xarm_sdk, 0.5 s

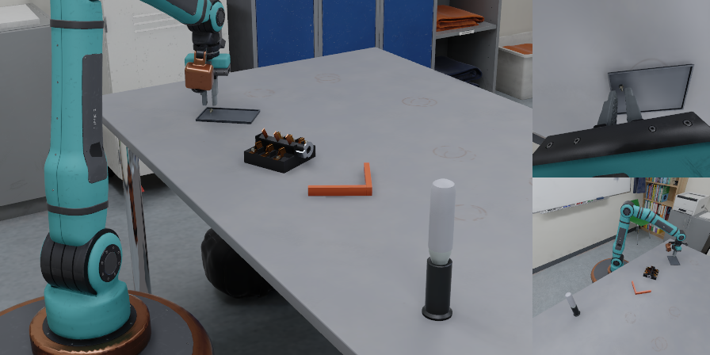R 669 61 38, 0 0 -100, 39 -92 -1, 15. Base. Camera -1161 -1178 764, 79 47 -40, 49 -87 -3
arm.set_servo_cartesian([669.1, 61.4, 37.6, -179.7, 0.1, 22.8])
arm.set_gripper_position(115)
base.move(0.0, 0.0, 0.0)

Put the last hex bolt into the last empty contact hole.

arm.set_servo_cartesian([673.8, 62.6, 18.6, -179.7, 0.1, 23.8])
